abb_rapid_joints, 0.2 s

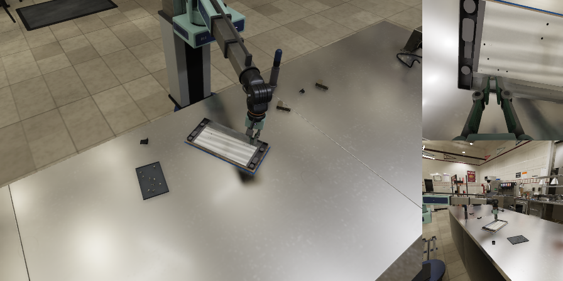R joints 18 86 164 164 -2 -83 34, 807 -256 793, 4 -5 -100, -79 -61 0, 11. Torso joints 580. Base. Camera 1354 -819 1647, -56 37 -74, 56 83 -1
MoveAbsJ [18.2,86.4,163.9,163.9,-1.6,-83.2,34.1], vmax, fine, tool0;
g_MoveTo 11.1;
Set_torso [580.0];
Set_base [0.0,0.0,0.0];

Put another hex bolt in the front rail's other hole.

MoveAbsJ [18.2,86.5,163.6,163.6,-1.6,-83.4,34.1], vmax, fine, tool0;
